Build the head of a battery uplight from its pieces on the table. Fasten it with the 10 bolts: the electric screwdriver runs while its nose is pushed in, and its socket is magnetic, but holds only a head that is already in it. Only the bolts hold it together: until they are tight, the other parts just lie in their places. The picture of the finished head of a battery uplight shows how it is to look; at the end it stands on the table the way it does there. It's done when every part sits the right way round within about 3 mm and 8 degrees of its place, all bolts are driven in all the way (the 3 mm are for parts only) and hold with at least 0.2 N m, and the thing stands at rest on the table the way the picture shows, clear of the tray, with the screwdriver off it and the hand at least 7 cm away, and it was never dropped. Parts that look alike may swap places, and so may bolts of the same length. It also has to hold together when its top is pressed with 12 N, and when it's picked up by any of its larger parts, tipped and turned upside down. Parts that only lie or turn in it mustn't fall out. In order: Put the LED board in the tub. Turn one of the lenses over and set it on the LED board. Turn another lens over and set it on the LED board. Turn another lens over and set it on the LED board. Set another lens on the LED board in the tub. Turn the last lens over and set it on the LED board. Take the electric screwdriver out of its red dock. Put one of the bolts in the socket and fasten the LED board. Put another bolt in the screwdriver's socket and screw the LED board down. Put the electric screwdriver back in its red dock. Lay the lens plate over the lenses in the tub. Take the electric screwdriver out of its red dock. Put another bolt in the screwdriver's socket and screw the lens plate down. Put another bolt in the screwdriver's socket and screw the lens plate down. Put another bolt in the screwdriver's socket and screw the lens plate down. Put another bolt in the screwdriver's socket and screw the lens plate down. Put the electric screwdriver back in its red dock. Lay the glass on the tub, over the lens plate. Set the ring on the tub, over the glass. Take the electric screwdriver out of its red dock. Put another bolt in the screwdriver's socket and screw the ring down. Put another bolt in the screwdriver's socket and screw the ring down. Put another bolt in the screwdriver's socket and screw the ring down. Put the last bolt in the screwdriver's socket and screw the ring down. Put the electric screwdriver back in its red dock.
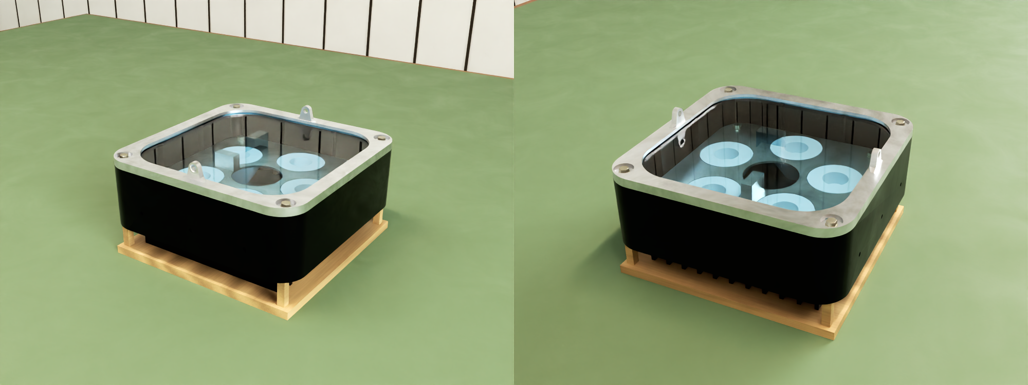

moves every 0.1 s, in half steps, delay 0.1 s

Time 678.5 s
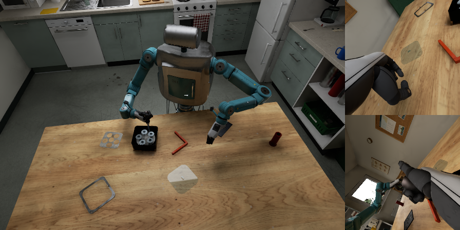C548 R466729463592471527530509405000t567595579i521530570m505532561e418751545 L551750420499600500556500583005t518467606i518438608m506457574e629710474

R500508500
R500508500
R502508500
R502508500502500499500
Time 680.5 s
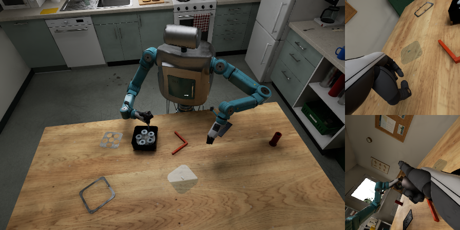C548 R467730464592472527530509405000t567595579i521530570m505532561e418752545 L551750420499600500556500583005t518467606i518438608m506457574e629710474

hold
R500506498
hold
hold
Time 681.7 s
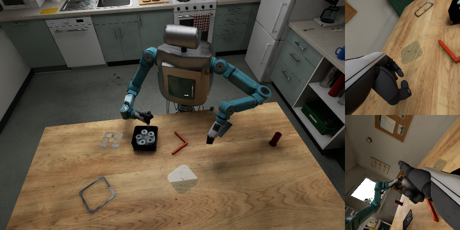C548 R467731463592472527530509405000t567595579i521530570m505532561e418752545 L551750420499600500556500583005t518467606i518438608m506457574e629710474

hold
hold
hold
hold
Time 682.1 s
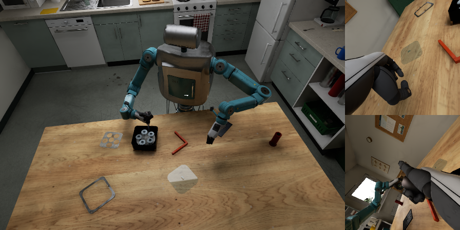C548 R467731463592472527531509405000t567595579i521530569m505531560e418752545 L551750420499600500556500583005t518467606i518438608m506457574e629710474

hold
hold
R500508500
hold
hold
R500508500
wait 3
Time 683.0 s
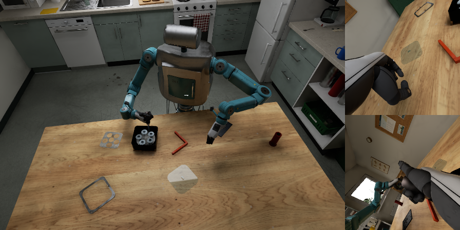C548 R467731464592472527530509405000t567595579i521530570m505531560e419752545 L551750420499600500556500583005t518467606i518438608m506457574e629710474

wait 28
R499504498
R497500497
R496492499
R498480500
R500462500
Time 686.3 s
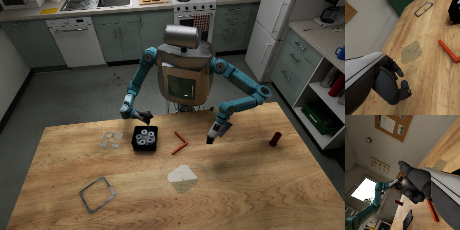C548 R466730463592471527530510405000t567595579i521530570m505531560e418752545 L551750420499600500556500583005t518467606i518438608m506457574e629710474

R500444500
R500438500
R500440500
R500452500
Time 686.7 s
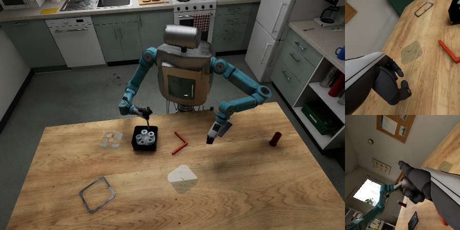C548 R466718463592470526530510405000t567595579i521530570m505531560e416750544 L551750420499600500556500583005t518467606i518438608m506457574e629710474

R500466498
hold
R502496500
Re493496502
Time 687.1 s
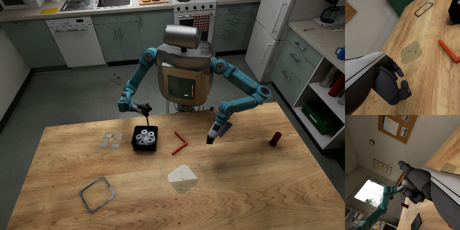C548 R466712463592470526530510405000t567595579i521530570m505531560e414748542 L551750420499600500556500583005t518467606i518438608m506457574e629710474

hold
hold
hold
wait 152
B499497505
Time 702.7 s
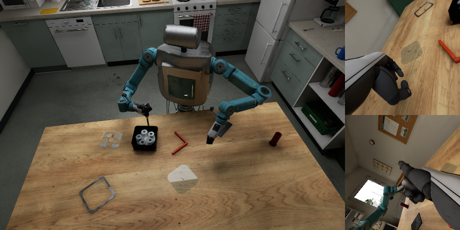C548 R466712463592470526530510405000t567595579i521530570m505531560e413747542 L551750420499600500556500583005t518467606i518438608m506457574e629710474

B499491514
B498484524
B497477534
B496471543
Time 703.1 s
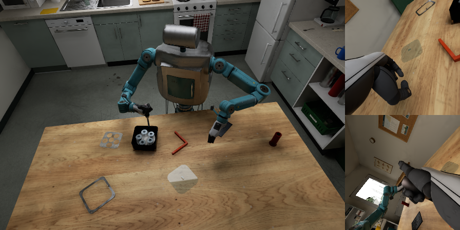C548 R467712462591470530534510407000t567595579i521530570m505531560e410747540 L553750423499600500552500585005t518467606i518438608m506457574e629710481

L500500502 B495466552
B495461559
B495457565
B495454570
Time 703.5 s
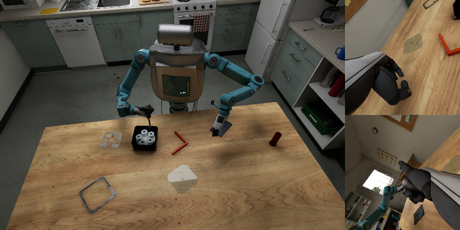C548 R469712462585470544549510413000t567595579i521530570m505531560e401747529 L560750436499600500538501592005t518467606i518438608m506457574e626710505

R498500500 B495452574
B495450576
B495449577
B495450576
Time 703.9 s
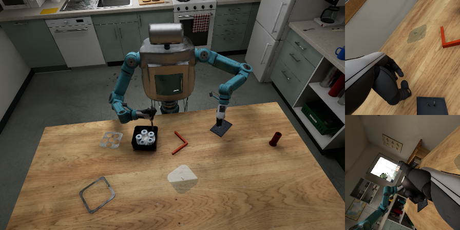C548 R472712460572470562567510426000t567595579i521530570m505531560e390747510 L567750456499600500516501599005t518467606i518438608m506457574e615710538

B495452574
B495454571
B495457566
B495461560
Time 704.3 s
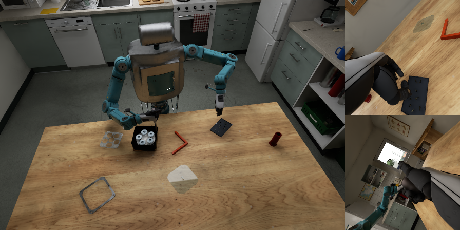C548 R475712460556470577582510444000t567595579i521530570m505531560e384747489 L568750478499600499493501600005t518467606i518438608m506457574e596710569

B496466552
B496471544
B497477535
B498483526
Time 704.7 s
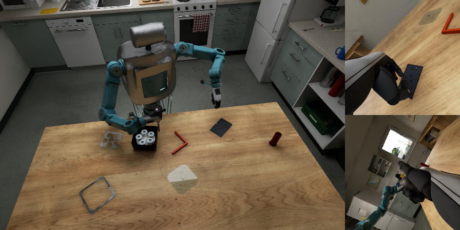C548 R477712460542470585591510459000t567595579i521530570m505531560e383747474 L566750493500600499477501597005t518467606i518438608m506457574e579710588

B498490516
hold
hold
hold
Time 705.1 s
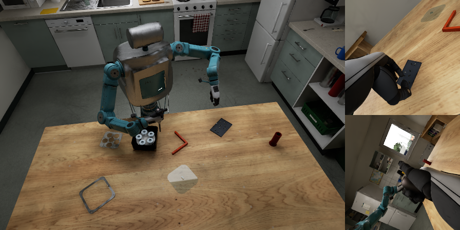C548 R478712460538470588593510463000t567595579i521530570m505531560e383747469 L565750498500600499471500596005t518467606i518438608m506457574e572710593

hold
hold
hold
hold
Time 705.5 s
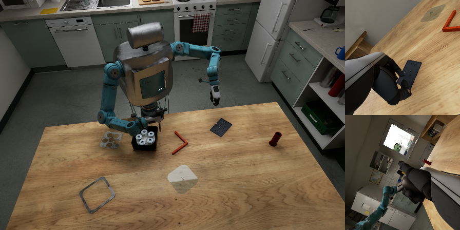C548 R478712460538470588592510463000t567595579i521530570m505531560e383747469 L565750498500600499471500596005t518467606i518438608m506457574e573710593

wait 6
R500498500
R500488500 L502506492500492502500
R502476499 L504512483500482502500
R505462489498494500500 L508522469501466504500
R507452479499486498500 L513532458500452508500
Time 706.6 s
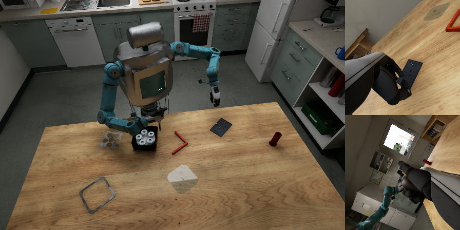C548 R478710460538470588592510463000t567595579i521530570m505531560e383747468 L565751496499600499465500594005t518467606i518438608m506457574e572712591

R511460474499486498500 L514540452498444510500
R510474478499488498500 L515542450496442507500
R505486489500492500500 L513540448496440507500
L513540448494440507500
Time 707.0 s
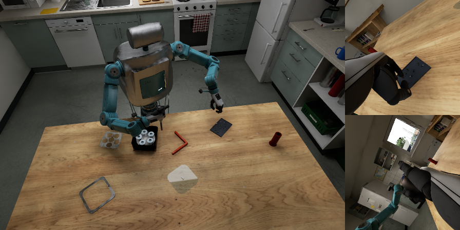C548 R480702455529470591596508472000t567595579i521530570m505531560e391742461 L568759486492600496432497573005t518467606i518438608m506457574e569723577

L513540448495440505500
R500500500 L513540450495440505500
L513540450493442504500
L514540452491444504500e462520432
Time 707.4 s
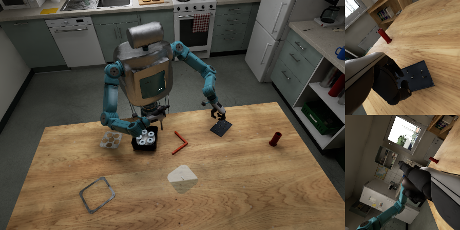C548 R480701455528470591596508474000t567595579i521530570m505531560e391742460 L571768474490599489407494536005t518467606i518438608m506457574e561733561

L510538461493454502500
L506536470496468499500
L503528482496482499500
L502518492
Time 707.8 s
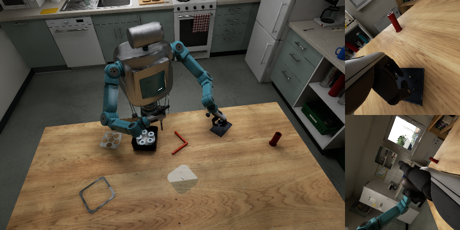C548 R480702455528470591596508474000t567595579i521530570m505531560e391742460 L573776465492598481400493504005t518467606i518438608m506457574e554736549

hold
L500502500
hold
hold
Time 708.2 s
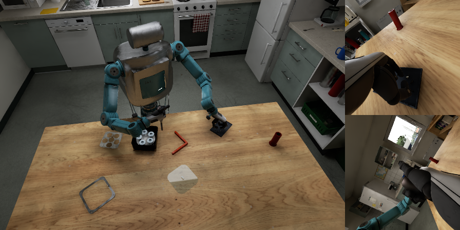C548 R480702455528470591596508474000t567595579i521530570m505531560e391742460 L573779464493598480400493501005t518467606i518438608m506457574e552737548

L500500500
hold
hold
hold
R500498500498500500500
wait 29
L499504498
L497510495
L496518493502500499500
